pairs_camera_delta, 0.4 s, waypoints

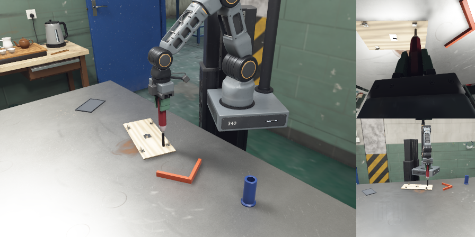R -62 -50 1208, 1 88 47, 56 38 -74, 28. Base. Camera 1477, -2 -88 -47

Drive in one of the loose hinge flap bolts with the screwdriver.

position x=+0 y=+0 z=+0 rotation rx=+0.0 ry=-0.1 rz=+0.0 grip=-28 | base forward=+0 left=+0 turn_left=+0.0
